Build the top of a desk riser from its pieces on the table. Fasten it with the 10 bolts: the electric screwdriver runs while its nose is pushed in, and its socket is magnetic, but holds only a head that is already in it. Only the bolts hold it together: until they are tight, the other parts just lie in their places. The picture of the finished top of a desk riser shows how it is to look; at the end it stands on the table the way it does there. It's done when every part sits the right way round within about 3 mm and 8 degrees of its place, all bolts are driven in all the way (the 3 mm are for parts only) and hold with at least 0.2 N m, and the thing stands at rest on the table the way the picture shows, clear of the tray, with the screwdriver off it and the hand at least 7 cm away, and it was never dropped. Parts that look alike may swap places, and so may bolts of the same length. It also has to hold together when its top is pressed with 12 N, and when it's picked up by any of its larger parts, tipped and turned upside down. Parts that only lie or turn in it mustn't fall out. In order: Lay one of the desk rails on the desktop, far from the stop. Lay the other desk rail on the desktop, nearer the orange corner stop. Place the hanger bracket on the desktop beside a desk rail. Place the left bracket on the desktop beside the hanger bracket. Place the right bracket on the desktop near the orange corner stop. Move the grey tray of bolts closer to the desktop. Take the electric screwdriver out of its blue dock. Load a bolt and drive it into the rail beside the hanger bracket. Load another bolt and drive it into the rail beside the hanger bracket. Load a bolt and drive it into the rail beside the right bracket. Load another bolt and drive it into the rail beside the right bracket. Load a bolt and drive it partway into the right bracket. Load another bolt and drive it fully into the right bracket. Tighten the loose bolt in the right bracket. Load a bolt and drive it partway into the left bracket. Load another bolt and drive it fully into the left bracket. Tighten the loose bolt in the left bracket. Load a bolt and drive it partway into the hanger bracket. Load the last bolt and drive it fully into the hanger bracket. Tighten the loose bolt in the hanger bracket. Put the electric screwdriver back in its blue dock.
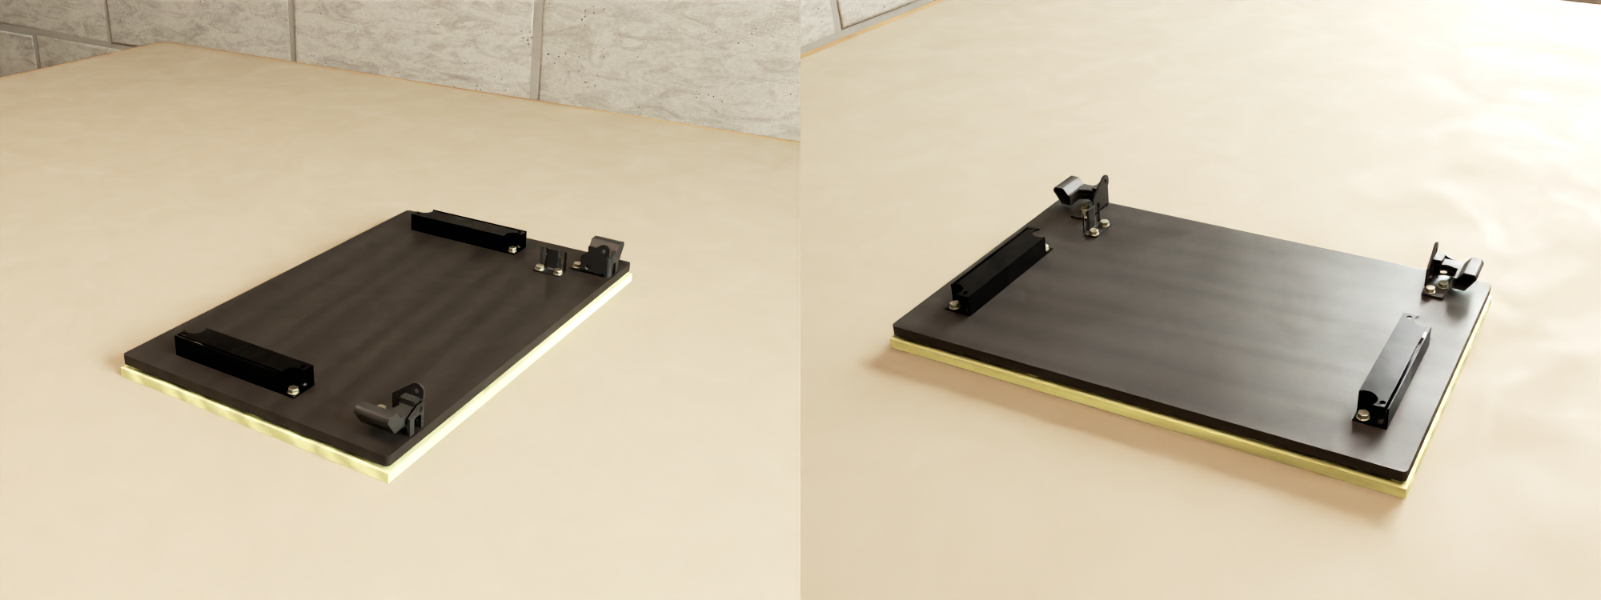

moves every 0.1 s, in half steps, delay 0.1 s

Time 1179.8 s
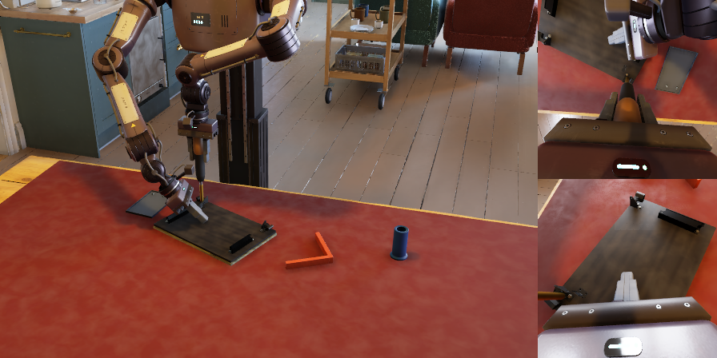C528 R451748657565576497496500400000e381645711 L446711685499600499404500529034e506611657

L498468488
L498478488
L501486494
hold
hold
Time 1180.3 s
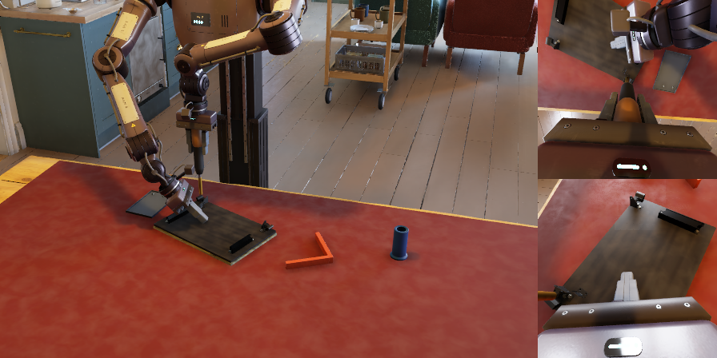C528 R451748657565576497496500400000e381645711 L446704683499600499404500530034e507607656

hold
hold
L499498502
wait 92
L502500501
L500504500
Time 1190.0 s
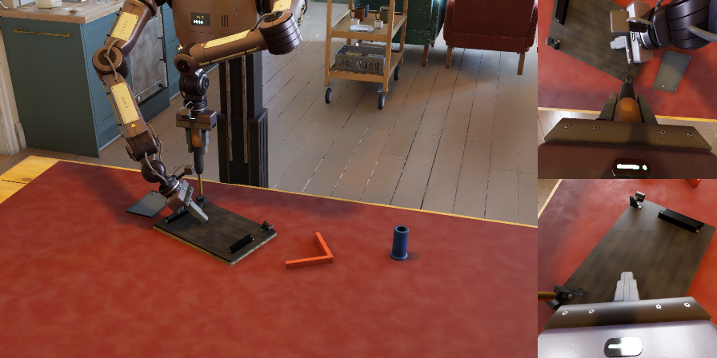C528 R451748657565576497496500400000e381645711 L445704683499600499404500530034e507607656

L500512500
L500518500e493504501
L502520501
L502518501
L501516503
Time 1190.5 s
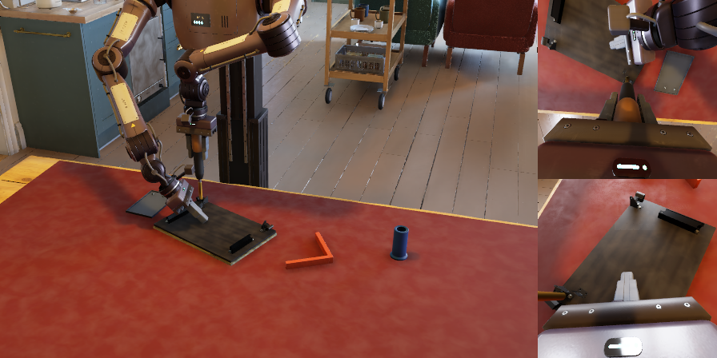C528 R451748657565576497496500400000e381645711 L445709683499600499404500529034e506608656

L501510503
L501504503
L500500500
L500500500
L502498501
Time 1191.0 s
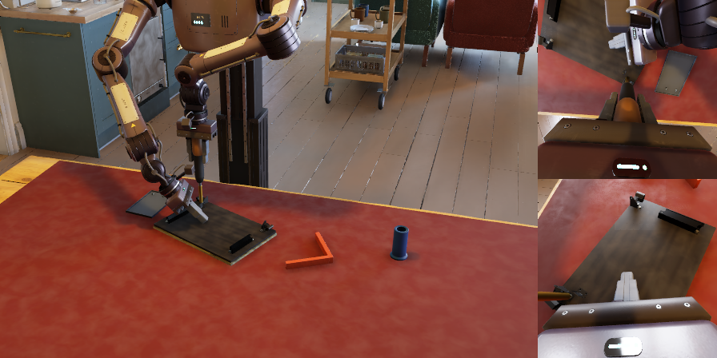C528 R451748657565576497496500400000e381645711 L445712683499600499404500529034e506610656

hold
L502498501
hold
L501500503
L501500503
L501500503
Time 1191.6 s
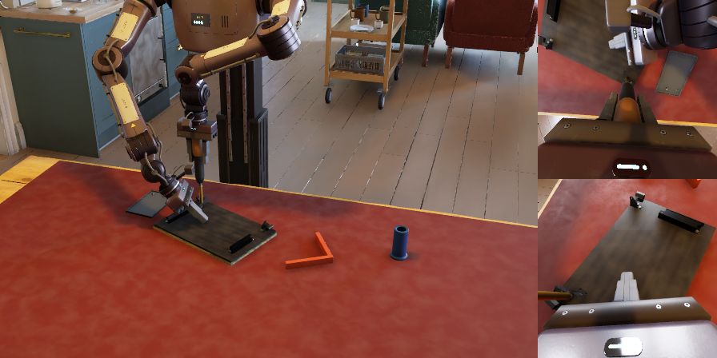C528 R451748657565576497496500400000e381645711 L445712683499600499404500529034e506610656

L502500501
hold
hold
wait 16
L499498502
L499500502
